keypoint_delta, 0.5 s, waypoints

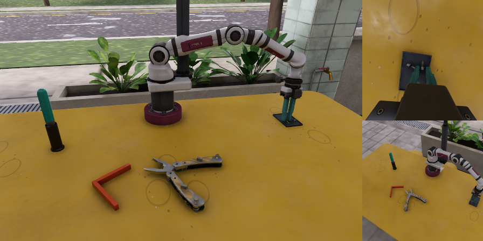R 456 525 981, -4 99 -15, -96 -8 -27, 17. Camera 548, 0 48 88, 100 0 0

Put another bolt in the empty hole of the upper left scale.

R500506499484498495516501504
